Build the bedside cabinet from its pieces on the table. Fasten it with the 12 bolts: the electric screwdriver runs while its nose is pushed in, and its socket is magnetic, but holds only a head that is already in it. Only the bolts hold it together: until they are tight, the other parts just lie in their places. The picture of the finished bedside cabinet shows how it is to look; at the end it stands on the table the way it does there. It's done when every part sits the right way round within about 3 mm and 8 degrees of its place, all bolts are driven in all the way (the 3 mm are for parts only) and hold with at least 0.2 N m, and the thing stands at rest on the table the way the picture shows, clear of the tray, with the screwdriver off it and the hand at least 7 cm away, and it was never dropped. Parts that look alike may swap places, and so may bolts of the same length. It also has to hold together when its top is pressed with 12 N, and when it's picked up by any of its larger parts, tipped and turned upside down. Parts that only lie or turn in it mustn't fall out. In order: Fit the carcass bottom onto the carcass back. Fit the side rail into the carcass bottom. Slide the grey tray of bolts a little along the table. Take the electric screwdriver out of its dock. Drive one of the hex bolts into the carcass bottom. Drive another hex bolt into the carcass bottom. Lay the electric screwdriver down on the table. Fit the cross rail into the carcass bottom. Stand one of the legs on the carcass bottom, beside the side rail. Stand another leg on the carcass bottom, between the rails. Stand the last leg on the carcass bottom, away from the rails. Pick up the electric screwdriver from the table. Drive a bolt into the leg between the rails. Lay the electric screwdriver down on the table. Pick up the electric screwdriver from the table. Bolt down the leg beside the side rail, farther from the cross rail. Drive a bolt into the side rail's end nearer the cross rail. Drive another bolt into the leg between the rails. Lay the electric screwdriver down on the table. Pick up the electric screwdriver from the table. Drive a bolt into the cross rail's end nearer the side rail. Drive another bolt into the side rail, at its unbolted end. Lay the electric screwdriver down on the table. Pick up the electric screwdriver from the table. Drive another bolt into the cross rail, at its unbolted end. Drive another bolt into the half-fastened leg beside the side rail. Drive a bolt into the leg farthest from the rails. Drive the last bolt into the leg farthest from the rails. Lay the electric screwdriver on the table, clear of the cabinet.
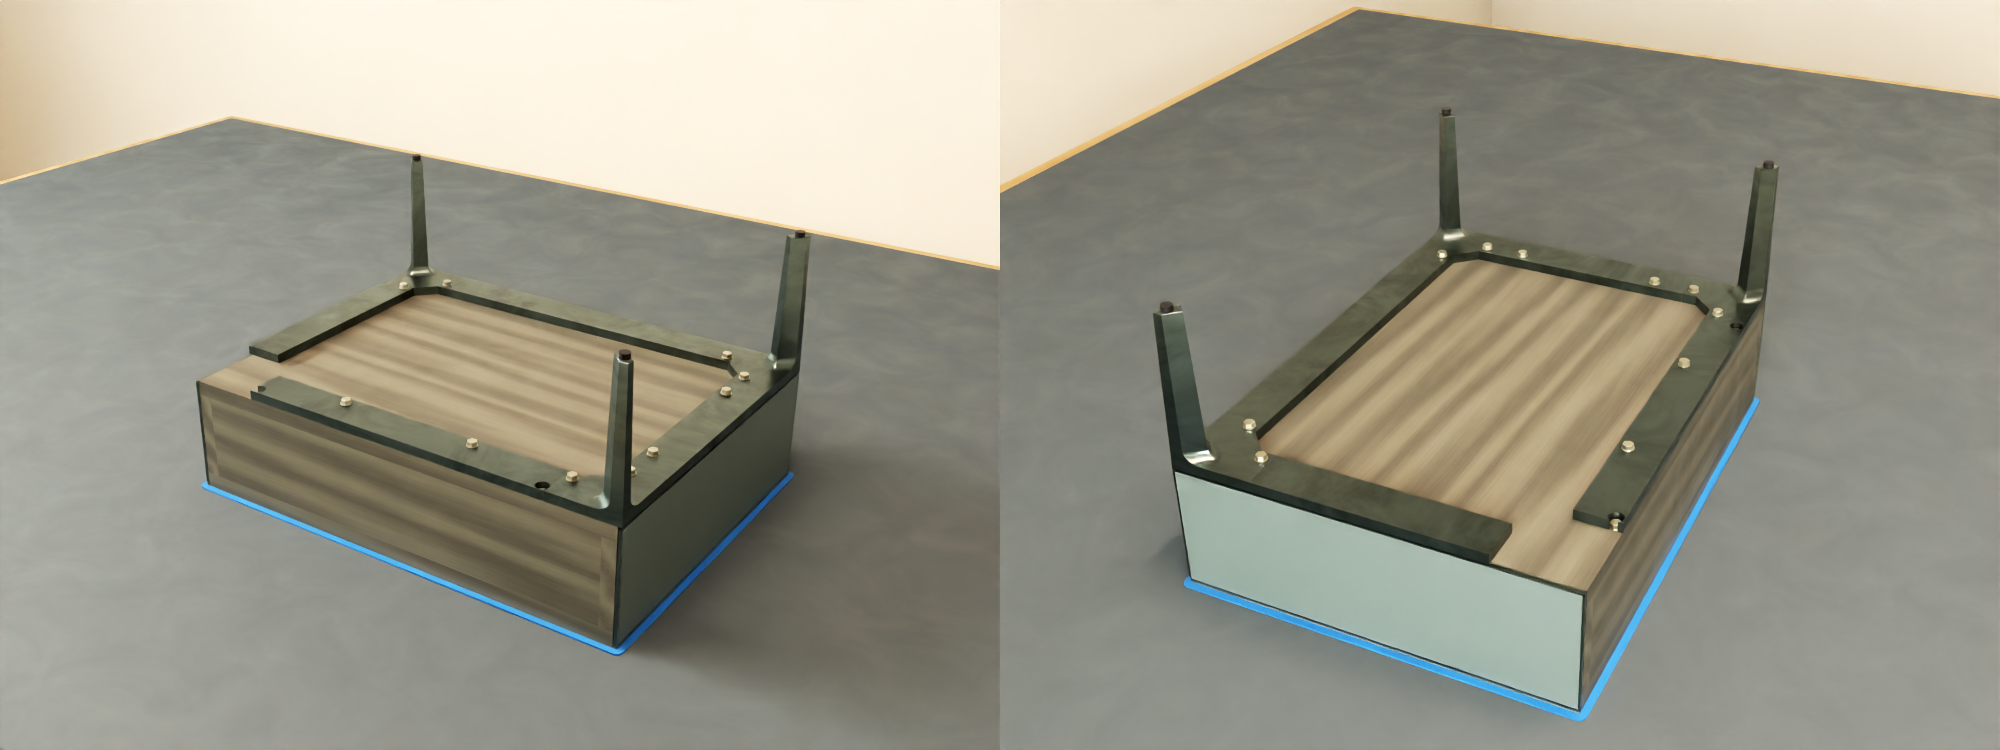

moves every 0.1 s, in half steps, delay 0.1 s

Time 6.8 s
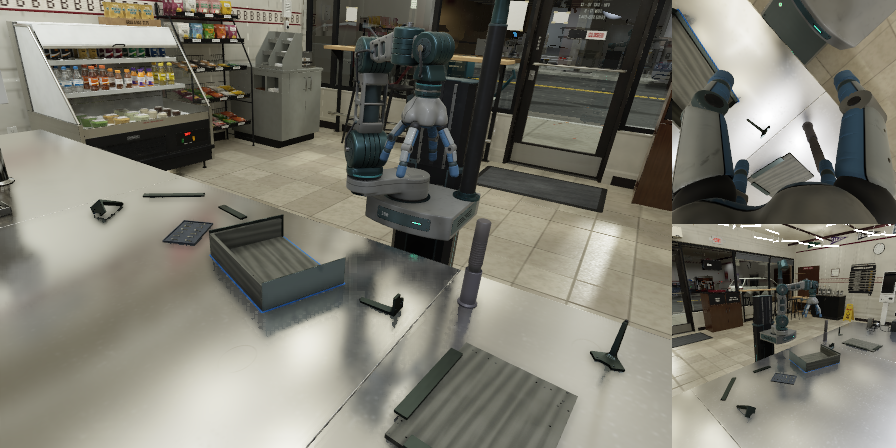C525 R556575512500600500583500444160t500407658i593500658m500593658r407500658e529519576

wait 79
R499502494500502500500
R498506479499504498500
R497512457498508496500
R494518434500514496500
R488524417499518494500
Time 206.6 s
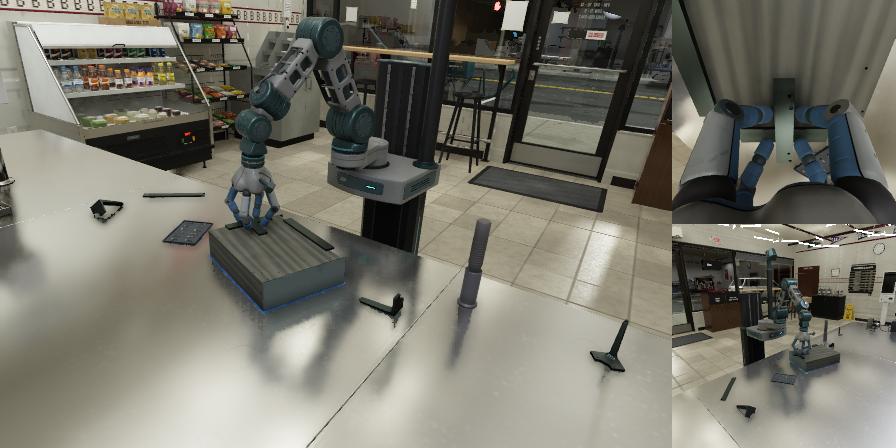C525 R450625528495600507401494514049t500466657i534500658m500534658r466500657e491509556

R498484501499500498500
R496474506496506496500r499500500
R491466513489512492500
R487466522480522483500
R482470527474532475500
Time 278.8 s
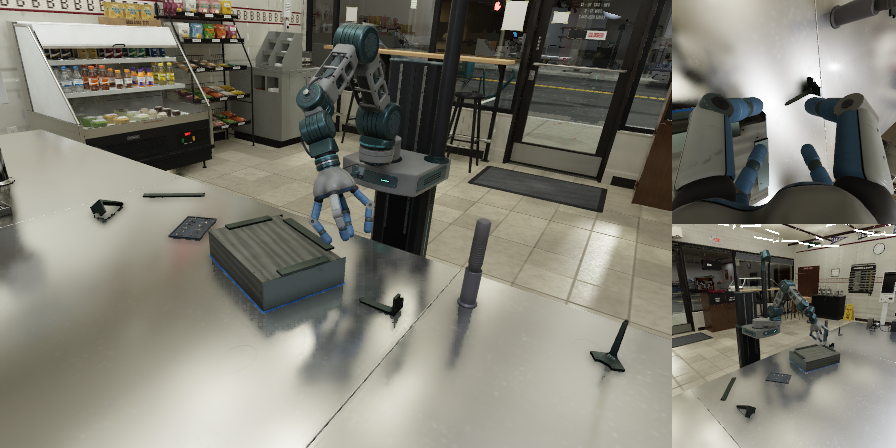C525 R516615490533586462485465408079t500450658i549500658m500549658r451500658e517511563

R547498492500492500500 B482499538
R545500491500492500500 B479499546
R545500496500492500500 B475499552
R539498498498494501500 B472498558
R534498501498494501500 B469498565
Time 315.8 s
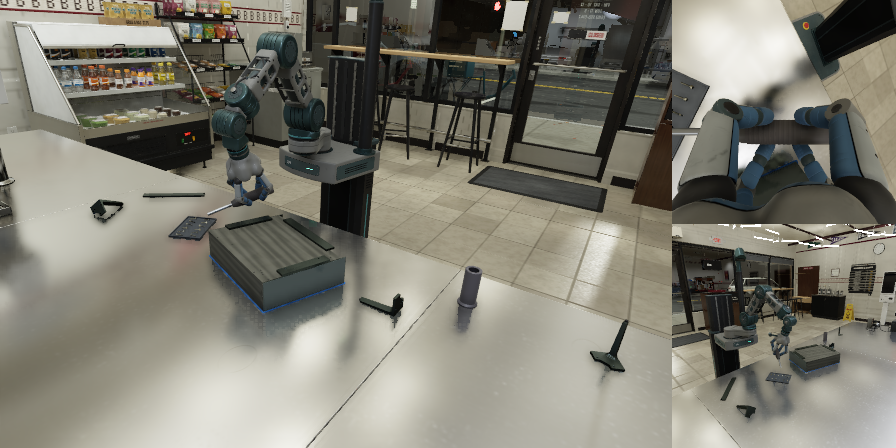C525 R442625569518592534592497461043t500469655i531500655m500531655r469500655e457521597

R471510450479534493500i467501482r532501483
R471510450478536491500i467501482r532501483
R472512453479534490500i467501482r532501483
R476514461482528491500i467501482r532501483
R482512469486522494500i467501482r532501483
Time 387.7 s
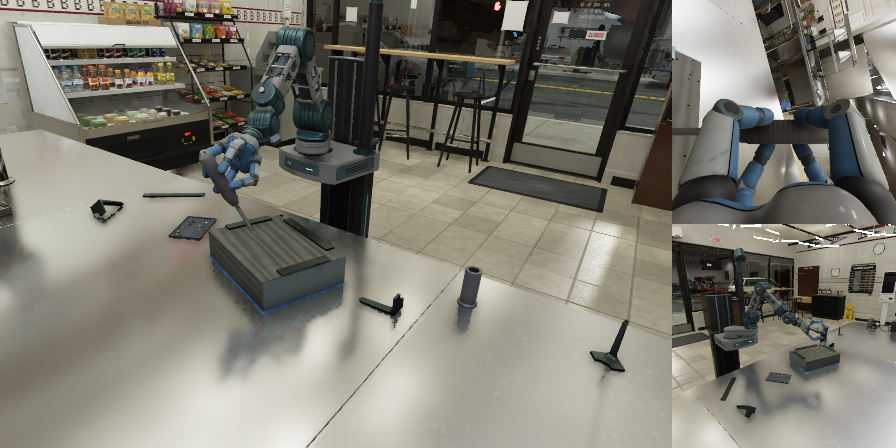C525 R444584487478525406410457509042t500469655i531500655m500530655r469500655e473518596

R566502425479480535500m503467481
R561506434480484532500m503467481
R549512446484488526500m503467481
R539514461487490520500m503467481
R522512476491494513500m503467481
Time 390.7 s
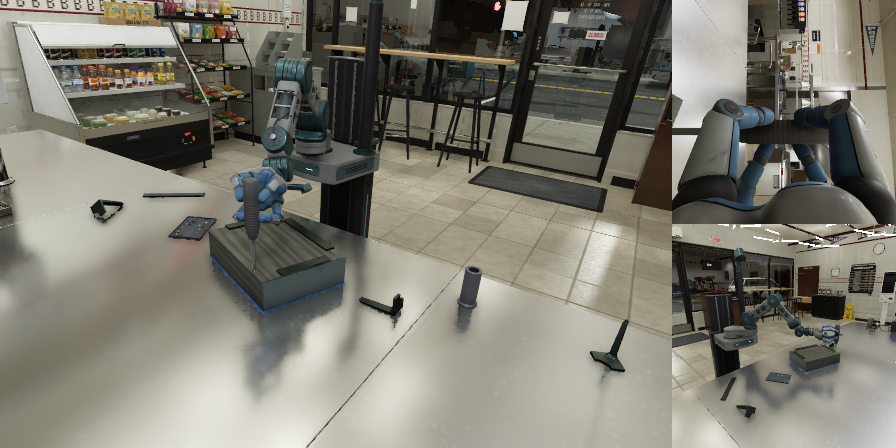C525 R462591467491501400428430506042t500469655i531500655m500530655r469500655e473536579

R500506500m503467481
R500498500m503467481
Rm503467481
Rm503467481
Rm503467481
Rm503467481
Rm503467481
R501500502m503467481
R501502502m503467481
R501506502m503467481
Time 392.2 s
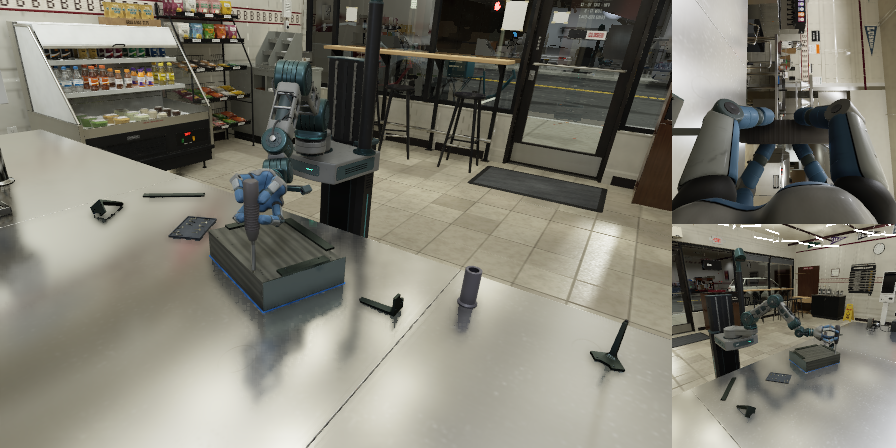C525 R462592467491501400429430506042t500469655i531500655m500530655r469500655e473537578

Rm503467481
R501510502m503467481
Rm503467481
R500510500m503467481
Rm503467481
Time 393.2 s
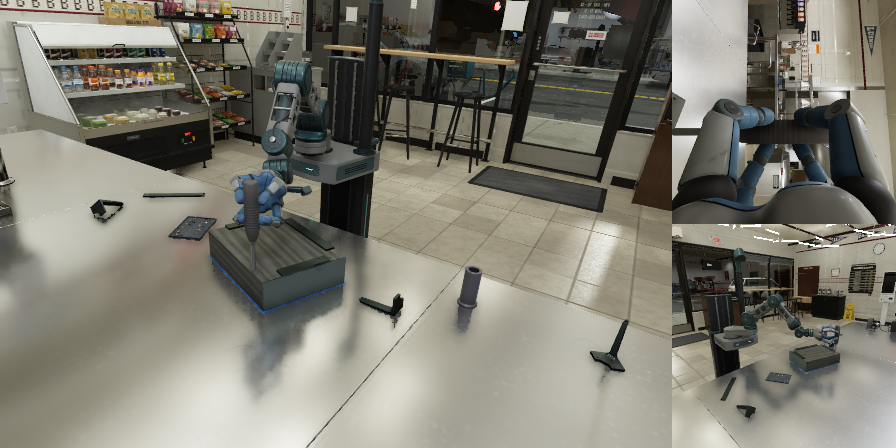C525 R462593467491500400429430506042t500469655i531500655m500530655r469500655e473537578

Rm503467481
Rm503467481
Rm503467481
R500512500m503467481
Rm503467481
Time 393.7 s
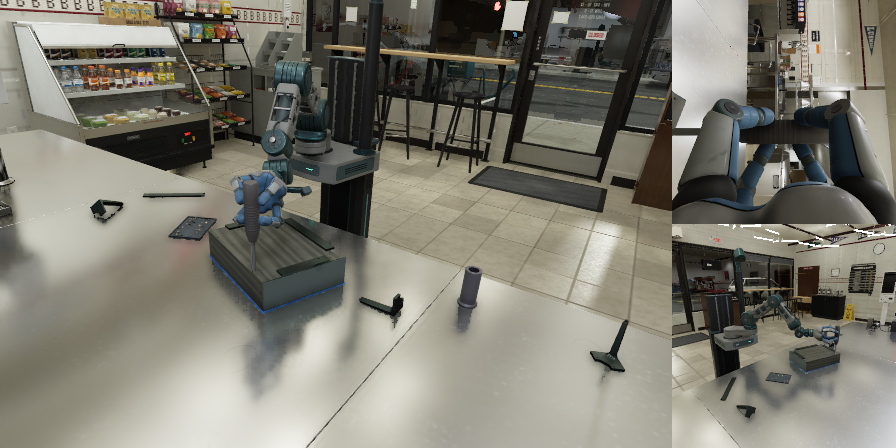C525 R462593467491500400429430506042t500469655i531500655m500530655r469500655e473537578

Rm503467481
Rm503467481
Rm503467481
Rm503467481
Rm503467481
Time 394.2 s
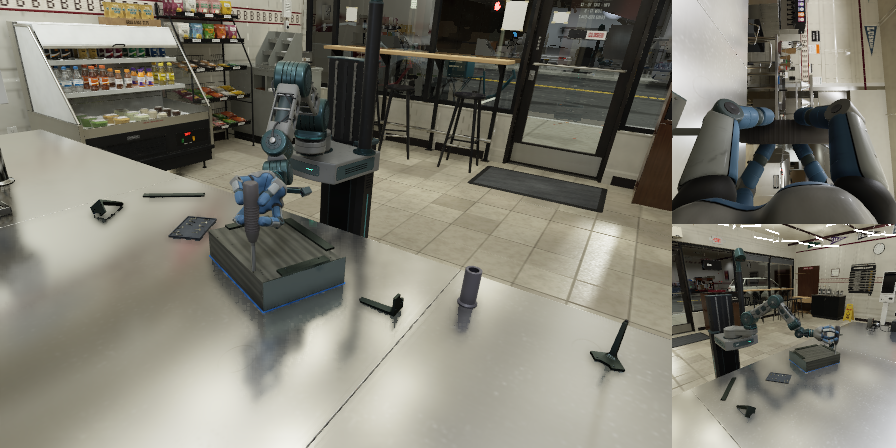C525 R462593467491500400429430506042t500469655i531500655m500530655r469500655e473538578

Rm503467481
R500512500m503467481
Rm503467481
Rm503467481
Rm503467481
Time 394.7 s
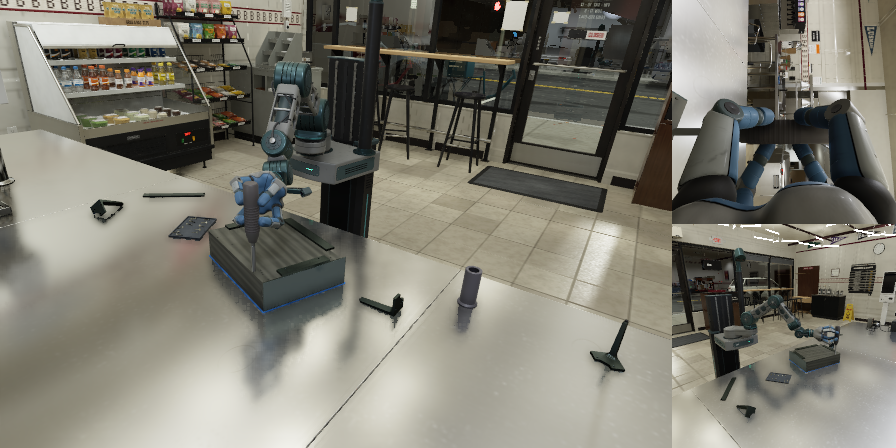C525 R462593467491500400429430506042t500469655i531500655m500530655r469500655e472538578

Rm503467481
Rm503467481
Rm503467481
Rm503467481
R501512502m503467481
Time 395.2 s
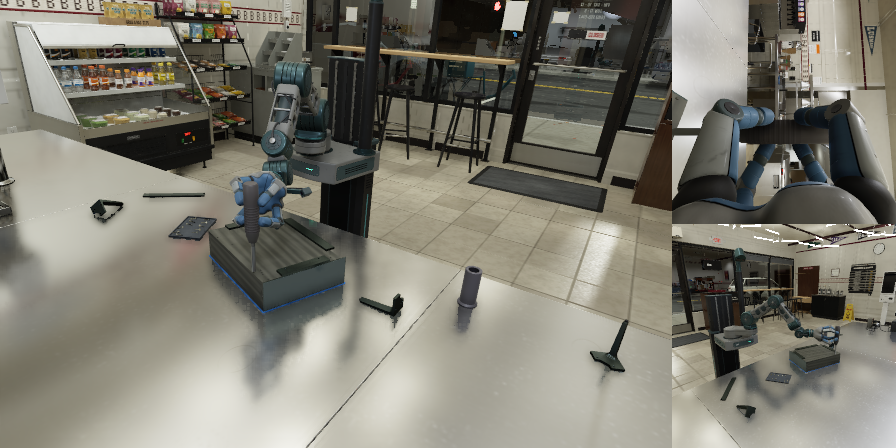C525 R462593467491500400429430506042t500469655i531500655m500530655r469500655e472538578

Rm503467481
Rm503467481
Rm503467481
Rm503467481
Rm503467481
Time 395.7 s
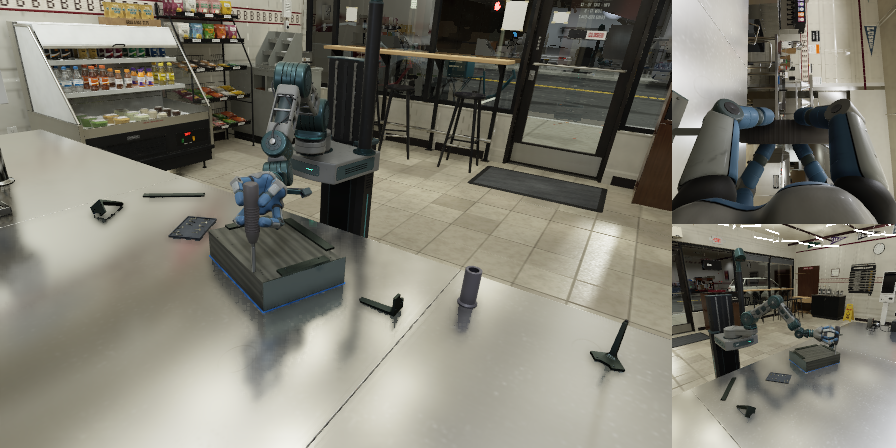C525 R462594467491500400429430506042t500469655i531500655m500530655r469500655e472538578

R500512500m503467481
Rm503467481
Rm503467481
Rm503467481
Rm503467481
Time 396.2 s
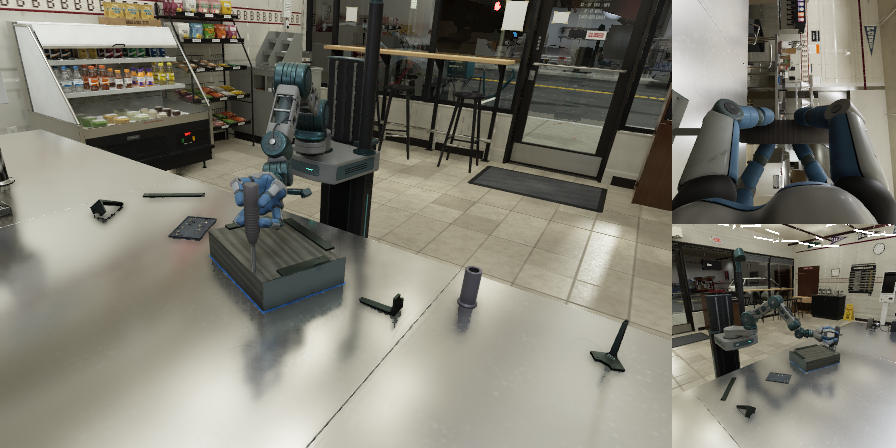C525 R462594467491500400429430506042t500469655i531500655m500530655r469500655e472538577

Rm503467481
Rm503467481
Rm503467481
R500512500m503467481
Rt500517493i468501483m503467481r532501482
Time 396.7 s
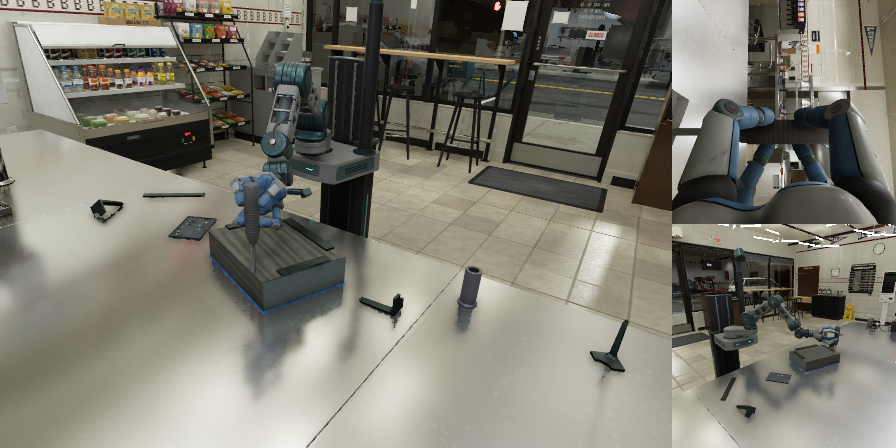C525 R462594467492500400429430506042t500470655i531500655m500531655r469500656e472538577

R500510500i468501483m503467481r532501482
Ri468501483m503467481r532501482
Ri468501483m503467481r532501483
Ri468501483m503467481r532501483
Ri468501483m503467481r532501483
Ri468501483m503467481r532501483
Ri468501483m503467481r532501483
Ri468501483m503467481r532501483
Ri468501483m503467481r532501483
Ri468501483m503467481r532501483
Ri468501483m503467481r532501483
Ri468501483m503467481r532501483
Ri468501483m503467481r532501483
Ri468501483m503467481r532501483
Ri468501483m503467481r532501483
Ri468501483m503467481r532501482
Ri468501483m503467481r532501482
Ri468501483m503467481r532501483
Ri468501483m503467481r532501483
Ri468501483m503467481r532501483
Ri468501483m503467481r532501482
Ri468501483m503467481r532501482
Ri468501483m503467481r532501483
Ri468501483m503467481r532501483
Ri468501483m503467481r532501482
Ri468501483m503467481r532501482
Ri468501483m503467481r532501482
Ri468501483m503467481r532501483
Ri468501483m503467481r532501483
Ri468501483m503467481r532501482
Ri468501483m503467481r532501482
Ri468501483m503467481r532501482
Ri468501483m503467481r532501483
Ri468501483m503467481r532501483
R501508502i468501483m503467481r532501482
R500504500i468501483m503467481r532501482
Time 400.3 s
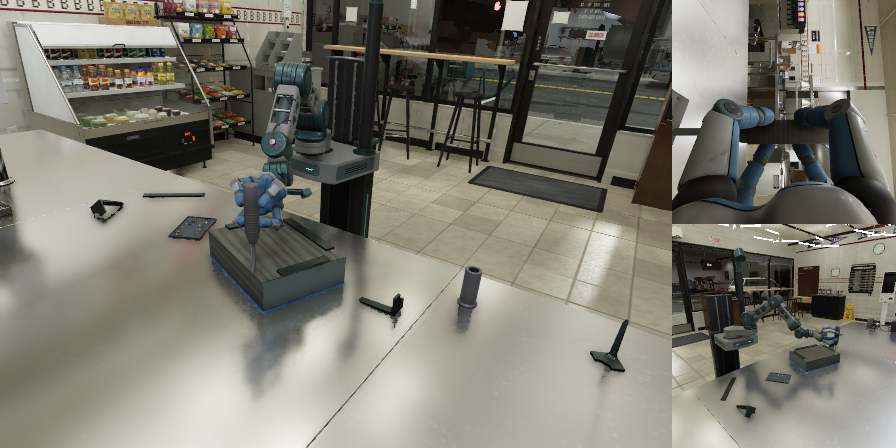C525 R462594467491500400429430506042t500469655i531500655m500530655r469500655e472538577

R500500500i468501483m503467481r532501482
R502496499i468501483m503467481r532501482
R502492499i468501483m503467481r532501482
R502486499i468501483m503467481r532501482
R498478501i468501483m503467481r532501482
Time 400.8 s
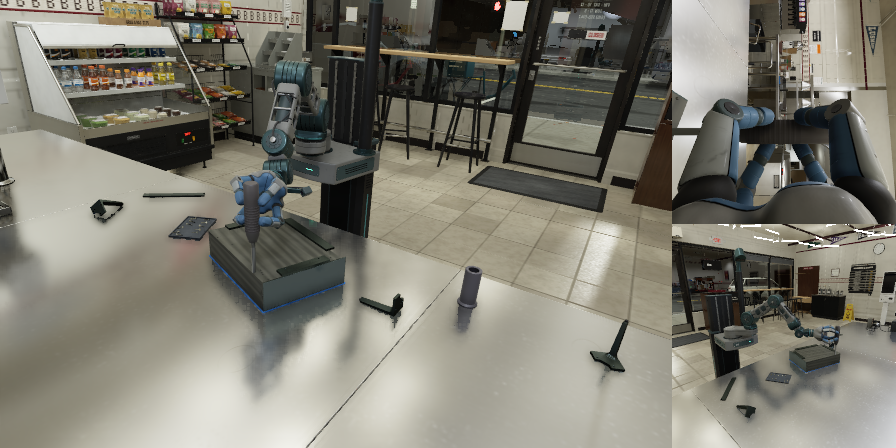C525 R462593467491501400429430505042t500469655i531500655m500530655r469500655e473537578

R490472512502502495500i468501483m503467481r532501482
R476478523508504489500i468501483m503467481r532501482
R460478536513506485500i468501483m503467481r532501482
R442480549517510480500i468501483m503467481r532501482
R430486562522512476500i468501483m503467481r532501482
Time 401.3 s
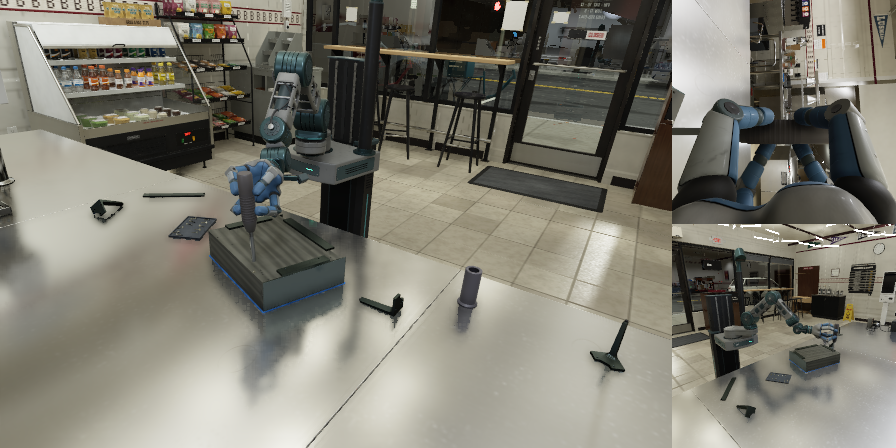C525 R456588473488509401423436503042t500469655i531500655m500530655r469500655e471527587

R423494570524514472500i468501483m503467481r532501482
R421498575525518470500i468501483m503467481r532501482
R424502576525520470500i468501483m503467481r532501482e477458563
R427504574524520472500i468501483m503467481r532501482
R425508573522520473500i468501483m503467481r532501482
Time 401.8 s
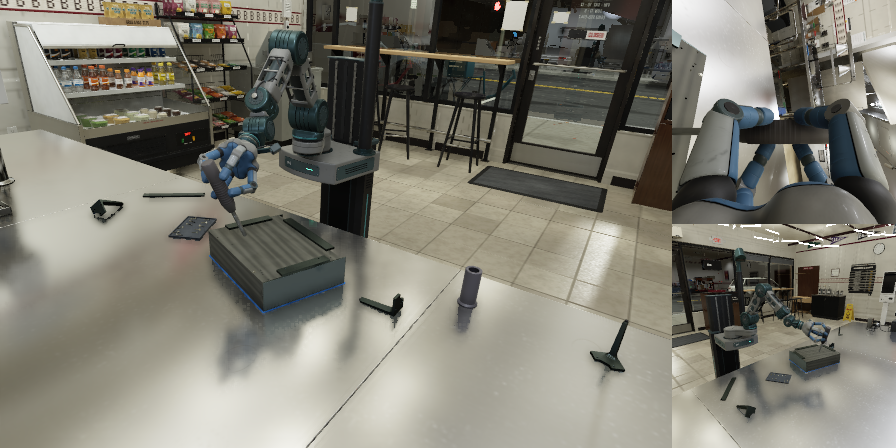C525 R438587490480532407410456504042t500469655i531500655m500530655r469500655e466516600

R426510572522522473500i468501483m503467481r532501482
R428514571522522473500i468501483m503467481r532501482
R428516571522524476500i468501483m503467481r532501482
R430520570520524477500i468501483m503467481r532501482
R432524570521526479500i468501483m503467481r532501482
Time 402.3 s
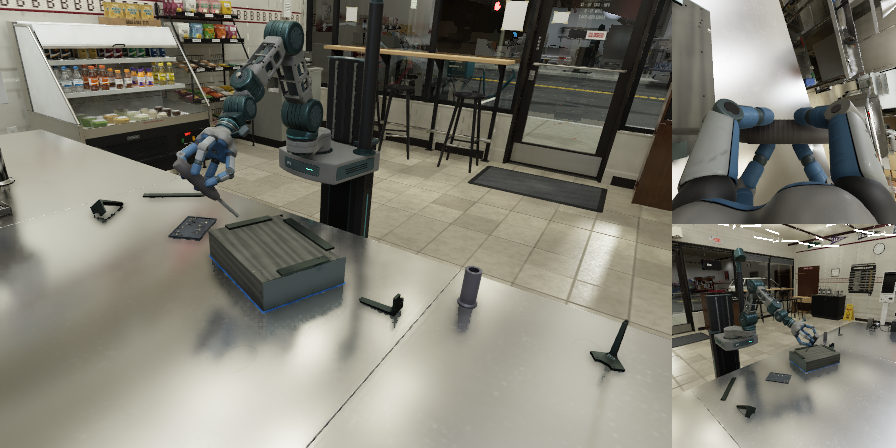C525 R419592510474555421404477516042t500469655i531500655m500530655r469500655e462511612

R428530567521526479500i468501483m503467481r532501482
R430530566520528481500i468501483m503467481r532501482
R433532567518528482500i468501483m503467481r532501482
R435534568518528482500i468501483m503467481r532501482
R431538568519530484500i468501483m503467481r532501482
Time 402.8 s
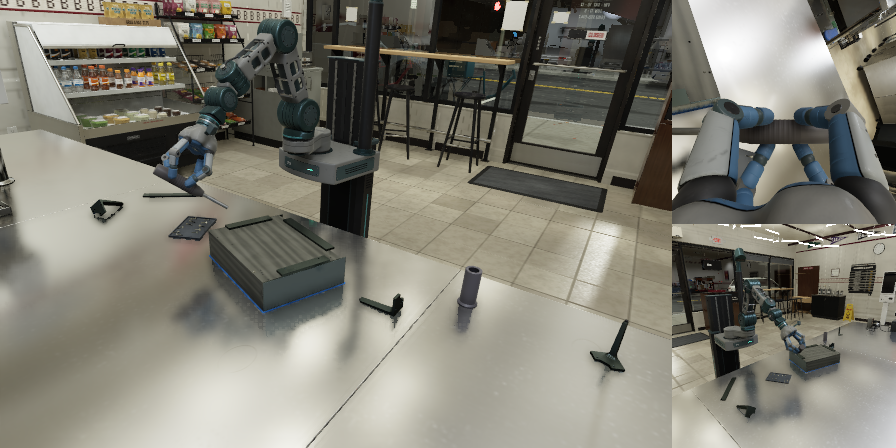C525 R401600529468573439408491537042t500469655i531500655m500530655r469500655e456511616

R432542565517530485500i468501483m503467481r532501482
R435544566518530487500i468501483m503467481r532501482
R434546569518530487500i468501483m503467481r532501482
R436550565517530489500i468501483m503467481r532501482
R440552563515530490500i468501483m503467481r532501482
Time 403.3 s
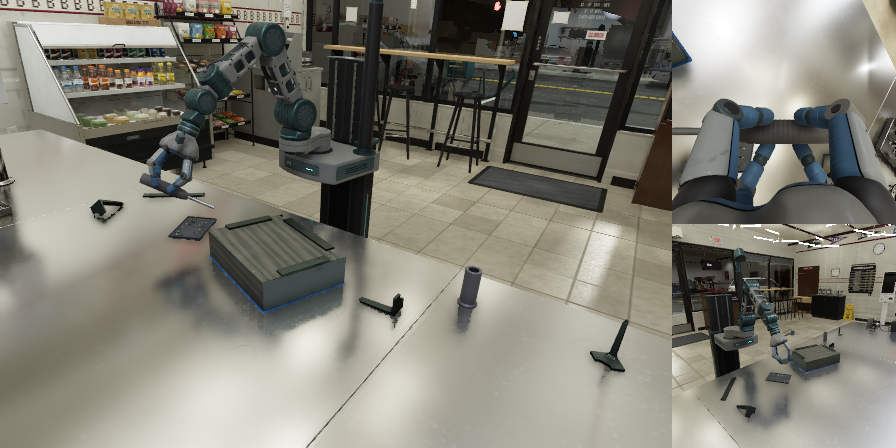C525 R381614550466587464422495562042t500469655i531500655m500530655r469500655e444515614

R444552559516528492500i468501483m503467481r532501482
R447548555514528493500i468501483m503467481r532501482
R451546549513526494500i468501483m503467481r532501482
R459540543512520496500i468501483m503467481r532501482
R469536533508514498500i468501483m503467481r532501482
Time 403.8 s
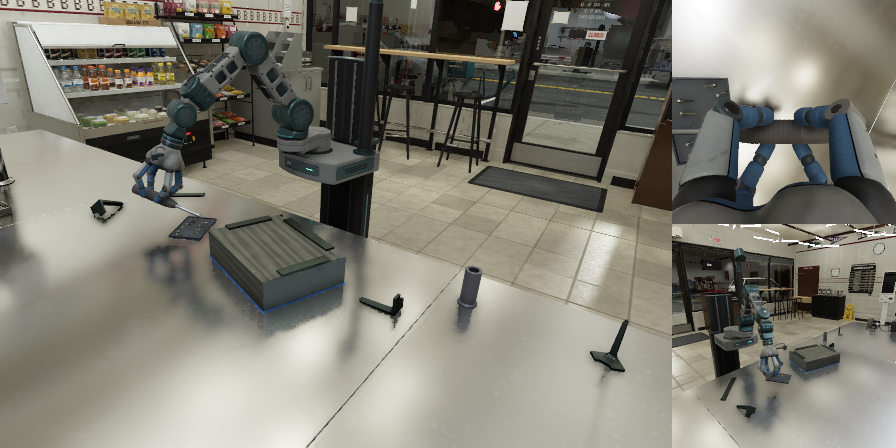C525 R368627564466592483438492578042t500469655i531500655m500530655r469500655e434521610

R482526518504508500500i468501483m503467481r532501482
R493514508502504499500i468501483m503467481r532501482
R498504501i468501483m503467481r532501482
Ri468501483m503467481r532501482
Ri468501483m503467481r532501482
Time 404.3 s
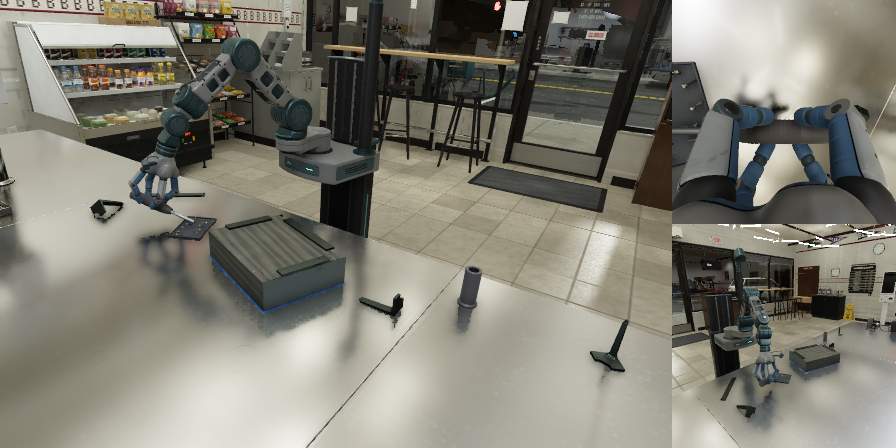C525 R363633569466593489444489582042t500469655i531500655m500530655r469500655e429525609

Ri468501483m503467481r532501482
R501498502i468501483m503467481r532501482
Ri468501483m503467481r532501482
Ri468501483m503467481r532501482
Ri468501483m503467481r532501482
Ri468501483m503467481r532501482
Ri468501483m503467481r532501482
Ri468501483m503467481r532501482
Ri468501483m503467481r532501482
Ri468501483m503467481r532501482
Ri468501483m503467481r532501482
Ri468501483m503467481r532501482
Ri468501483m503467481r532501482
Ri468501483m503467481r532501482
Ri468501483m503467481r532501482
Ri468501483m503467481r532501482
Ri468501483m503467481r532501482
Ri468501483m503467481r532501482
Ri468501483m503467481r532501482
Ri468501483m503467481r532501482
Ri468501483m503467481r532501482
Ri468501483m503467481r532501482
R506498499500502500500i468501483m503467481r532501482
R518496500501504502500i468501483m503467481r532501482
R524498499499504503500i468501483m503467481r532501482
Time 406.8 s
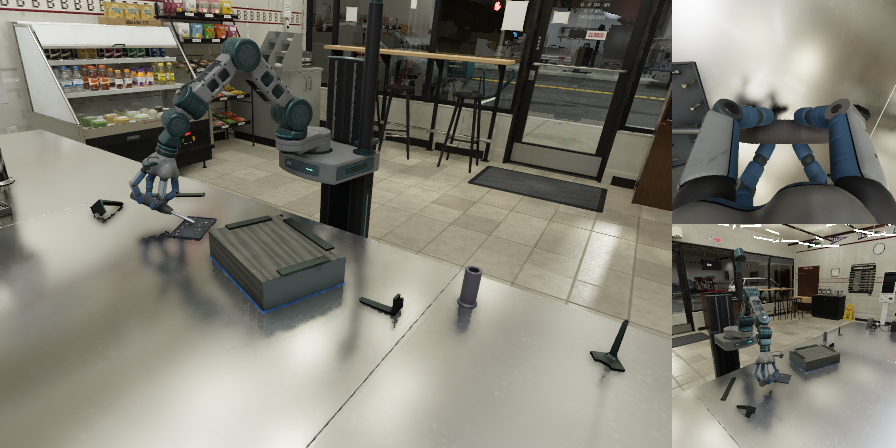C525 R364633569466593489444489582042t500469655i531500655m500530655r469500655e430525608

R516506501i468501483m503467481r532501482
R504508503i468501483m503467481r532501482
R499504503502500499500i468501483m503467481r532501482
Ri468501483m503467481r532501482
Ri468501483m503467481r532501482
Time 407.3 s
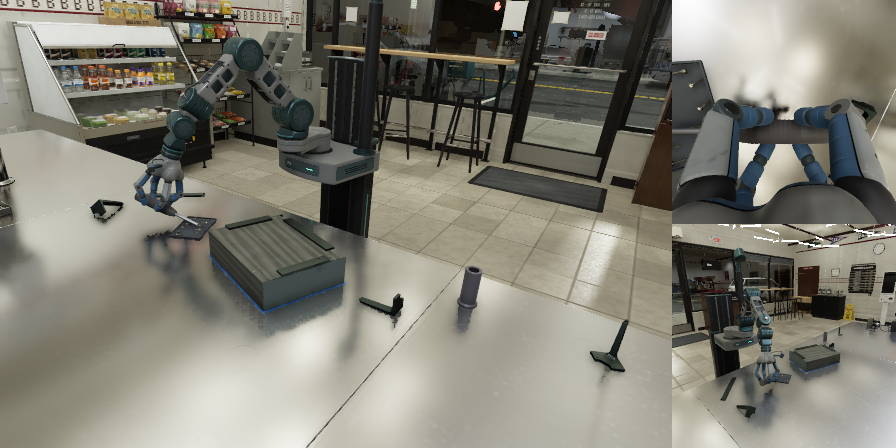C525 R367634569465593490446488583042t500469655i531500655m500530655r469500655e432524607

R500498500i468501483m503467481r532501482
Ri468501483m503467481r532501482
Ri468501483m503467481r532501482
Ri468501483m503467481r532501482
Ri468501483m503467481r532501482
Ri468501483m503467481r532501482
Ri468501483m503467481r532501482
Ri468501483m503467481r532501482
Ri468501483m503467481r532501482
Ri468501483m503467481r532501482
Ri468501483m503467481r532501482
Ri468501483m503467481r532501482
Ri468501483m503467481r532501482
R504500500i468501483m503467481r532501482
R508500498i468501483m503467481r532501482
R507500496i468501483m503467480r532501482
R506498495i468501483m503467480r532501482
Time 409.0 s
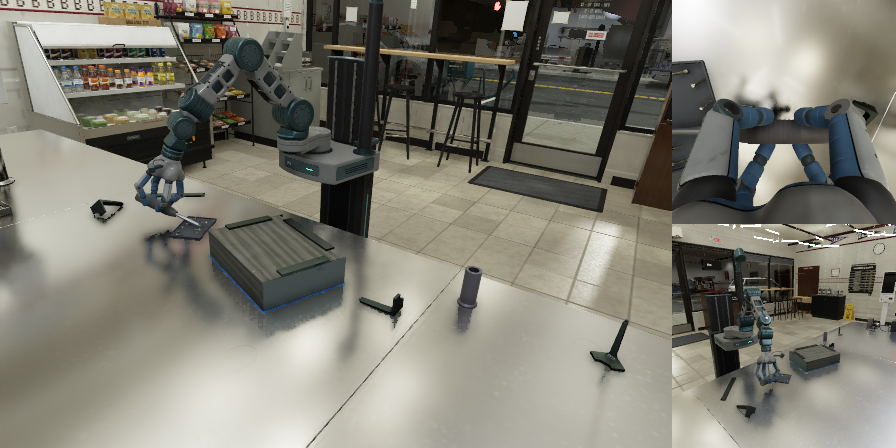C525 R367635569465593490445488583042t500469655i531500655m500530655r469500655e432524607

R504498491500498500500i468501483m503467481r532501482
R503498487500494500500i468501483m503467481r532501482
R503498483500490500500i468501483m503467481r532501482
R500498482498488501500i468501483m503467481r532501482
R501498484498486501500i468501483m503467481r532501482
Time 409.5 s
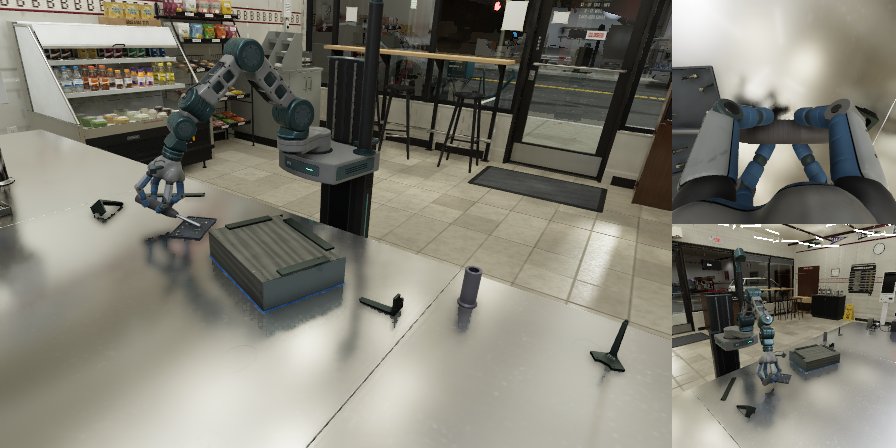C525 R368635566465593489442488581042t500469655i531500655m500530655r469500655e432525606

R502498486500488500500i468501483m503467481r532501482
R502498490i468501483m503467481r532501482
R500498496501498502500i468501483m503467481r532501482
R500498500i468501483m503467481r532501482
Ri468501483m503467481r532501482
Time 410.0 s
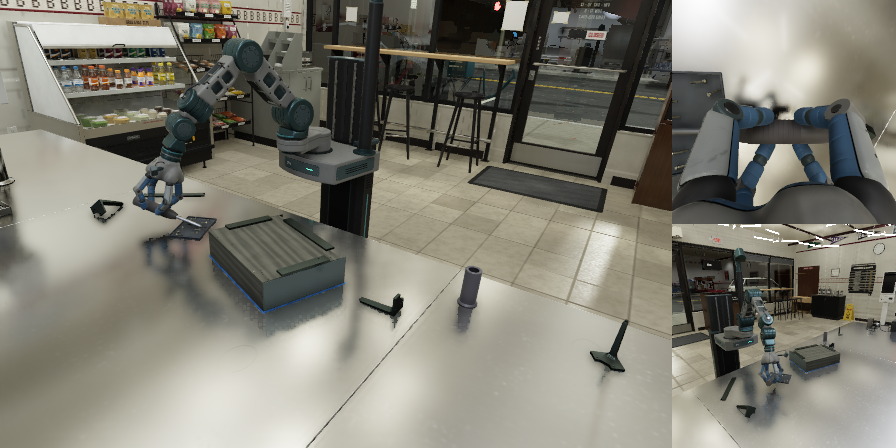C525 R368635563466593486436488576042t500469655i531500655m500530655r469500655e432525606

Ri468501483m503467481r532501482
Ri468501483m503467481r532501482
Ri468501483m503467481r532501482
Ri468501483m503467481r532501482
Ri468501483m503467481r532501482
Ri468501483m503467481r532501482
Ri468501483m503467481r532501482
Ri468501483m503467481r532501482
R501500502500500500500i468501483m503467481r532501482
R505500502499502498500i468501483m503467481r532501482
R507498501i468501483m503467481r532501482
R508494498499500503500i468501483m503467481r532501482
R506492499500500504500i468501483m503467481r532501482
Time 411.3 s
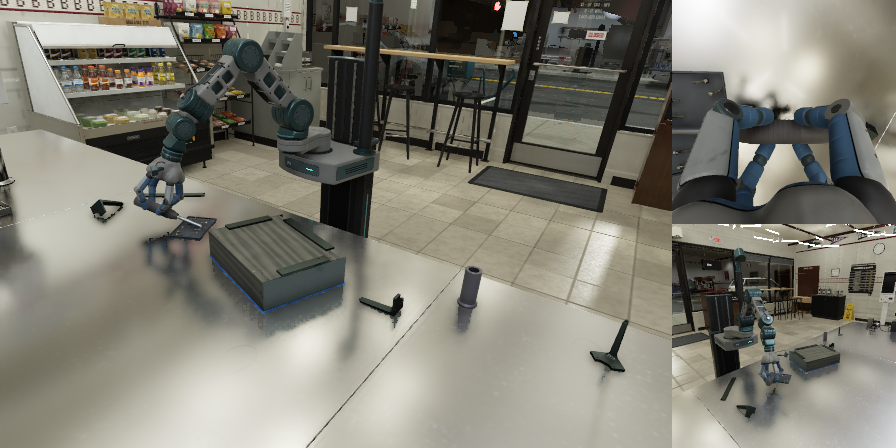C525 R369635563467593486437489576042t500469655i531500655m500530655r469500655e432525606

Ri468501483m503467481r532501482
Ri468501483m503467481r532501482
Ri468501483m503467481r532501482
R502498499i468501483m503467481r532501482
Ri468501483m503467481r532501482
Ri468501483m503467481r532501482
Ri468501483m503467481r532501482
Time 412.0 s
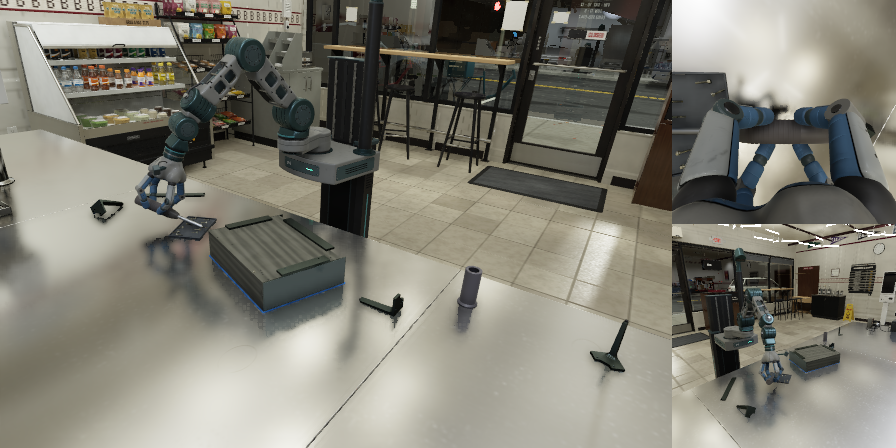C525 R370634563465593486437488576042t500469655i531500655m500530655r469500655e434524606

Ri468501483m503467481r532501482
Ri468501483m503467481r532501482
Ri468501483m503467481r532501482
Ri468501483m503467481r532501482
Ri468501483m503467481r532501482
Ri468501483m503467481r532501482
Ri468501483m503467481r532501482
R502498499i468501483m503467481r532501482
R504498498i468501483m503467481r532501482
Ri468501483m503467481r532501482
Ri468501483m503467481r532501482
R503498501i468501483m503467481r532501482
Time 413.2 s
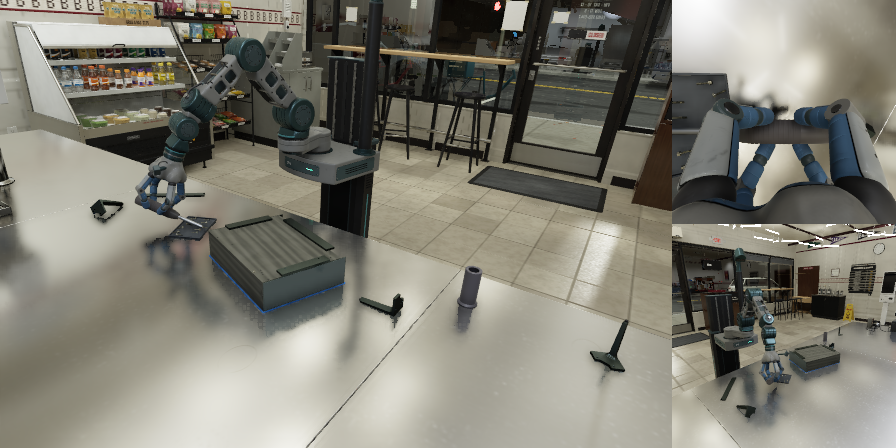C525 R370634563465592486437488577042t500469655i531500655m500530655r469500655e434524605

Ri468501483m503467481r532501482
Ri468501483m503467481r532501482
Ri468501483m503467481r532501482
Ri468501483m503467481r532501482
Ri468501483m503467481r532501482
Ri468501483m503467481r532501482
Ri468501483m503467481r532501482
Ri468501483m503467481r532501482
Ri468501483m503467481r532501482
Ri468501483m503467481r532501482
Ri468501483m503467481r532501482
Ri468501483m503467481r532501482
Ri468501483m503467481r532501482
R502498499506502499500i468501483m503467481r532501482
R503496496513504498500i468501483m503467481r532501482
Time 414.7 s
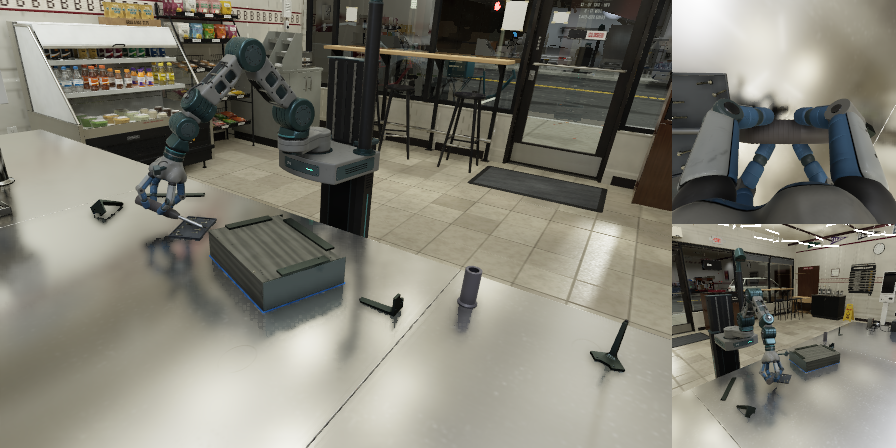C525 R370634563465593486437488577042t500469655i531500655m500530655r469500655e434524606

R503496496515504499500i468501483m503467481r532501482
R503498496515504499500i468501483m503467481r532501482
R502498499517506498500i468501483m503467481r532501482
R501498497517506498500i468501483m503467481r532501482
R503498496511504499500i468501483m503467481r532501482
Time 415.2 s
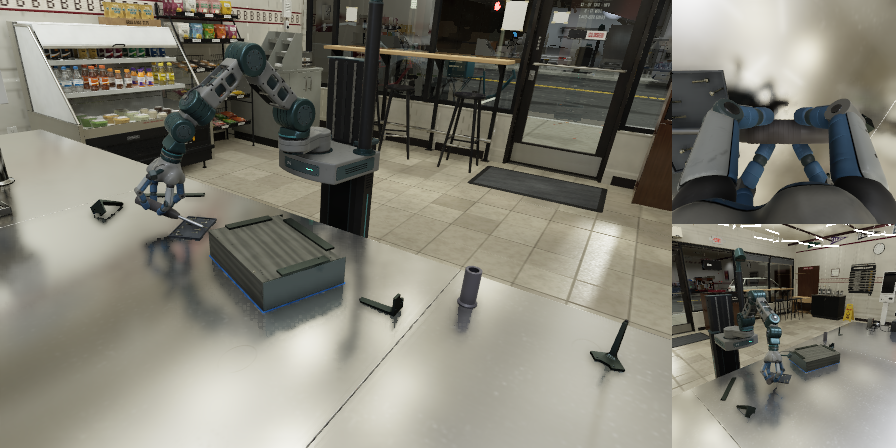C525 R370634563466594501440477577042t500469655i531500655m500530655r469500655e435529599

R502498499504502500500i468501483m503467481r532501482
R501496502i468501483m503467481r532501482
Ri468501483m503467481r532501482
Ri468501483m503467481r532501482
Ri468501483m503467481r532501482
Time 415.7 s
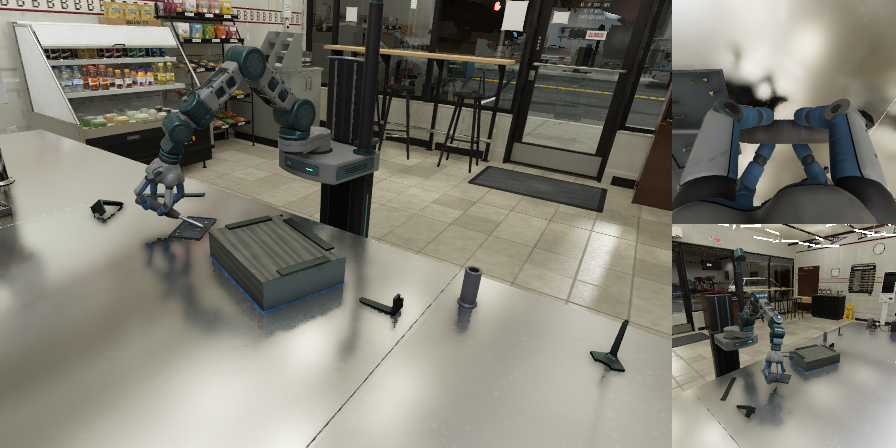C525 R371634562466594505441475577042t500469655i531500655m500530655r469500655e435530598

Ri468501483m503467481r532501482
Ri468501483m503467481r532501482
Ri468501483m503467481r532501482
Ri468501483m503467481r532501482
Ri468501483m503467481r532501482
Ri468501483m503467481r532501482
Ri468501483m503467481r532501482
Ri468501483m503467481r532501482
R498496501i468501483m503467481r532501482
R496492500i468501483m503467481r532501482
R492488502i468501483m503467481r532501482
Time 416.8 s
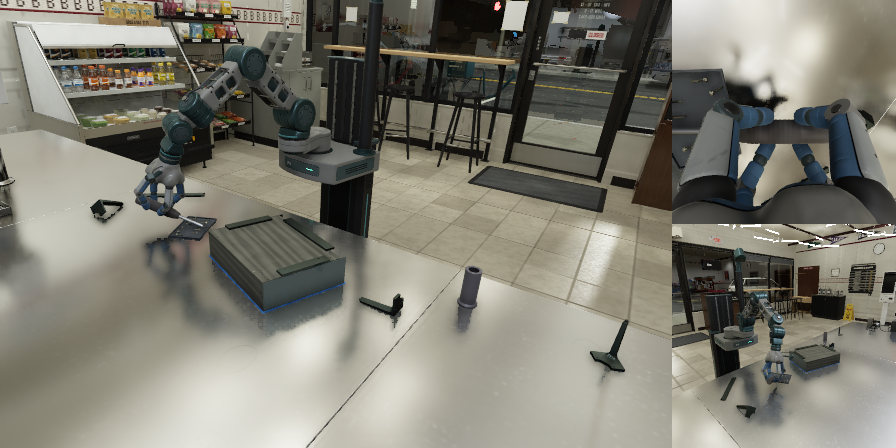C525 R371634562466594505441475577042t500469655i531500655m500530655r469500655e435530598

R489486501499500498500i468501483m503467481r532501482
R485484501i468501483m503467481r532501482
R480484501500500496500i468501483m503467481r532501482
R480486501i468501483m503467481r532501482
R479490504500500496500i468501483m503467481r532501482
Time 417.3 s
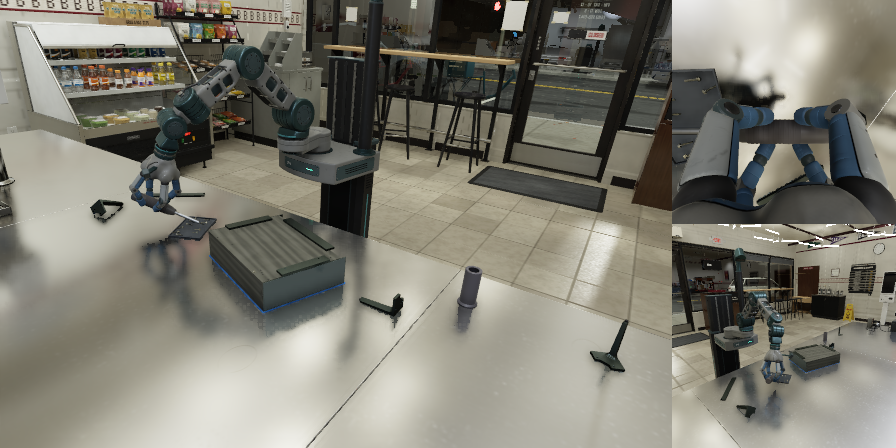C525 R367630563468595505441476577042t500469655i531500655m500530655r469500655e432530599

R486492503i468501483m503467481r532501482
R490496503499500498500i468501483m503467481r532501482
R498498501499500498500i468501483m503467481r532501482
R498498501i468501483m504467481r531501482
Ri468501483m504467481r531501482
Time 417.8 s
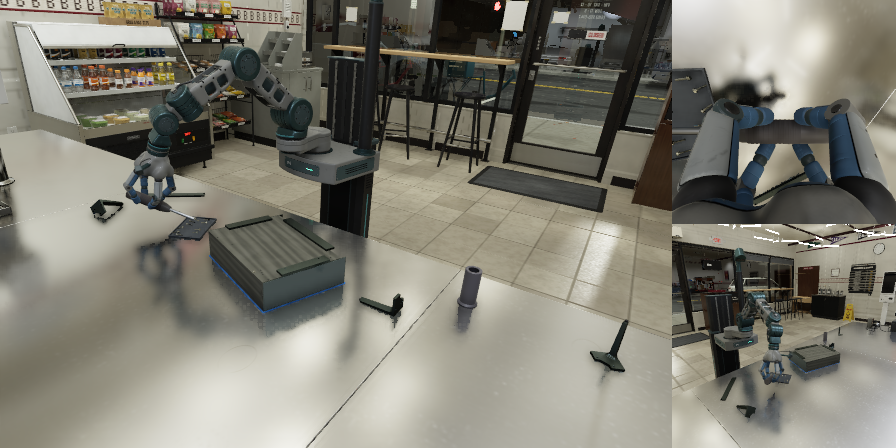C525 R364630563470595505440477577042t500469655i531500655m500530655r469500655e430531600

Ri468501483m504467481r532501482
Ri468501483m504467481r531501482
Ri468501483m504467481r531501482
Ri468501483m504467481r531501482
Ri468501483m504467481r531501482
Ri468501483m504467481r531501482
Ri468501483m504467481r531501482
Ri468501483m504467481r531501482
Ri468501483m504467481r531501482
Ri468501483m504467481r531501482
Ri468501483m504467481r531501482
Ri468501483m504467481r531501482
Ri468501483m504467481r531501482
Ri468501483m504467481r531501482
Ri468501483m504467481r531501482
Ri468501483m504467481r531501482
Ri468501483m504467481r531501482
Ri468501483m504467481r531501482
Ri468501483m504467481r531501483
Ri468501483m504467481r531501483
Ri468501483m504467481r531501482
Ri468501483m504467481r531501482
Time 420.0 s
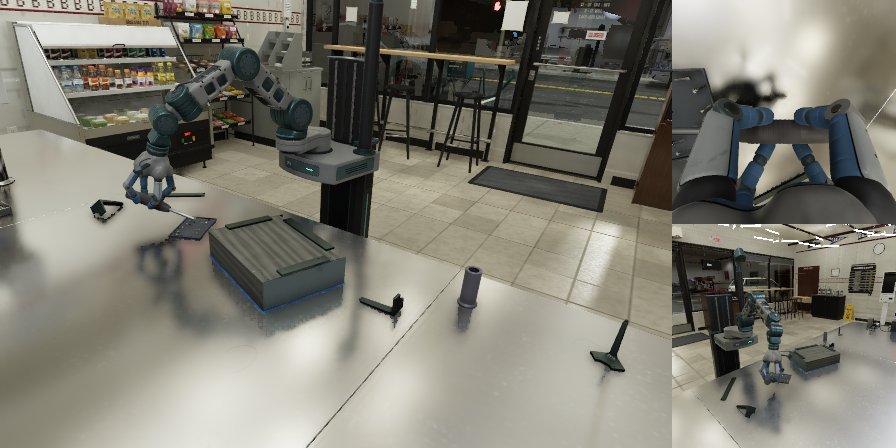C525 R364629563470595505441478577042t500469655i531500655m500530655r469500655e430531600

Ri468501483m504467481r531501482
Ri468501483m504467481r531501483
Ri468501483m504467481r531501483
Ri468501483m504467481r531501483
Ri468501483m504467481r531501482
Ri468501483m504467481r531501482
Ri468501483m504467481r531501483
Ri468501483m504467481r531501483
Ri468501483m504467481r531501483
R504496498i468501483m504467481r531501483
R511492495497494499500i468501483m504467481r531501483
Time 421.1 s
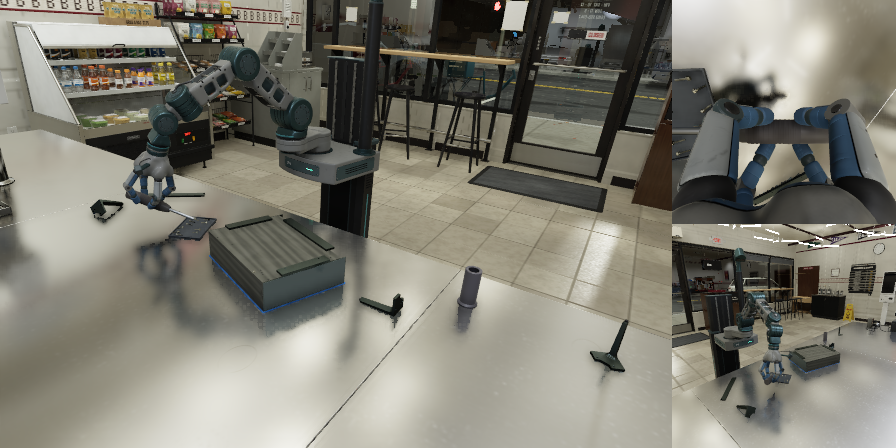C525 R364629563470595505441478577042t500469655i531500655m500530655r469500655e430531600

R519486488492488502500i468501483m504467481r531501483
R528476484486480503500i468501483m504467481r531501483
R539468476481472503500i468501483m504467481r531501483
R552456465476464505500i468501483m504467481r531501483
R559448457472458507500i468501483m504467481r531501483
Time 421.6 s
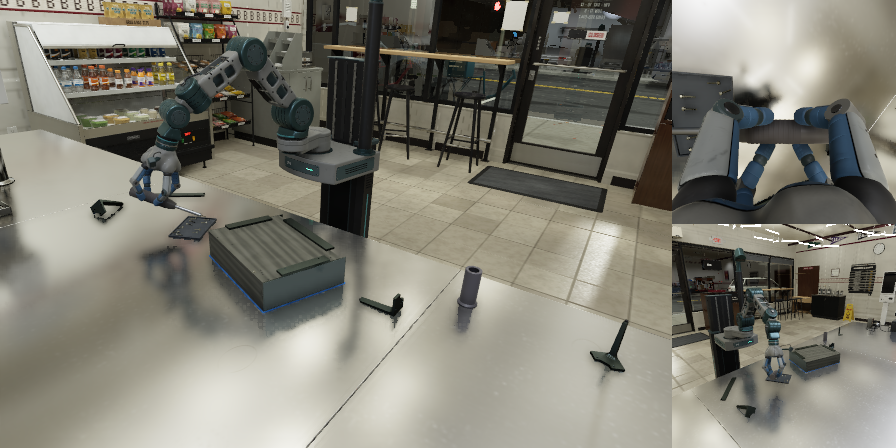C525 R371624558468594488428484568042t500469655i531500655m500530655r469500655e435524605

R564444453471456510500i468501483m504467481r531501483
R564444453470456512500i468501483m504467481r531501483
R565446452470458515500i468501483m504467481r531501483
R564448453469458518500i468501483m504467481r531501483
R563450451468458520500i468501483m504467481r531501483
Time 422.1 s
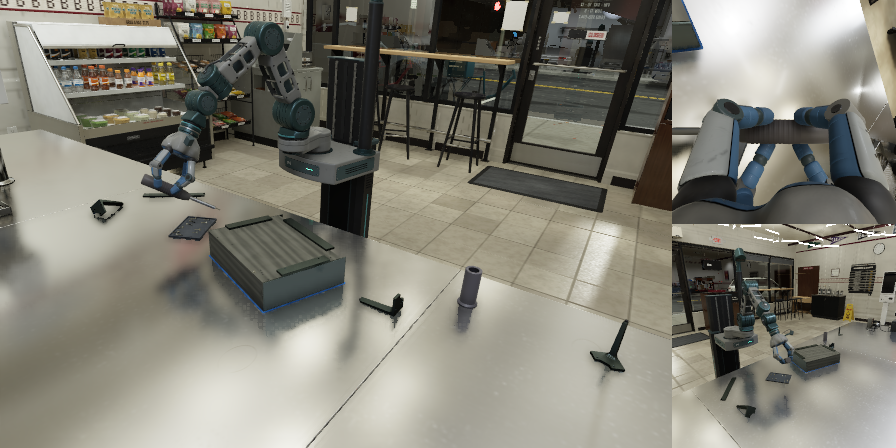C525 R388610544469581451408488538042t500469655i531500655m500530655r469500655e446513616

R560450450469460522500i468501483m504467481r531501483
R560448450468464525500i468501483m504467481r531501483
R561448452467466528500i468501483m504467481r531501483
R562452454468466529500i468501483m504467481r531501483
R561454452466468530500i468501483m504467481r531501483
